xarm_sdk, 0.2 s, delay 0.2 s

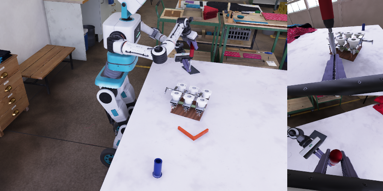R 538 51 333, 36 50 -79, 82 -58 0, 34. L 526 49 149, 39 -88 -28, -91 -40 0, 4. Base. Camera 501 -1699 1041, -15 82 -55, 98 19 2
right.set_servo_cartesian([538.5, 50.8, 332.8, 179.8, -38.1, 54.7])
right.set_gripper_position(227)
left.set_servo_cartesian([526.0, 49.2, 148.9, -180.0, -73.4, -66.2])
left.set_gripper_position(24)
base.move(0.0, 0.0, 0.0)

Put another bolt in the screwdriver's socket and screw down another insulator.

right.set_servo_cartesian([537.6, 50.7, 330.8, 179.9, -37.9, 54.7])
right.set_gripper_position(1)
left.set_servo_cartesian([525.8, 48.3, 155.8, -179.7, -73.9, -66.4])
left.set_gripper_position(0)
